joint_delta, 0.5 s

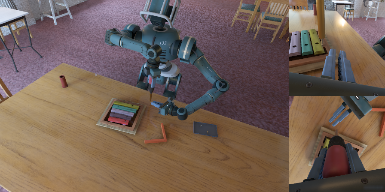R joints 112 -5 -92 77 -68 92 -54, 396 109 1034, 0 -2 -100, 69 72 -1, 35. L joints 45 59 -71 97 152 -62 66, 371 125 854, -21 -96 -18, -96 24 -16, 8. Torso joints 336. Base. Camera 1203 427 1718, -67 -30 -67, -43 90 3

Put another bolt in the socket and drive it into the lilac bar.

R484615440523489475615465 L440522553625387678278501
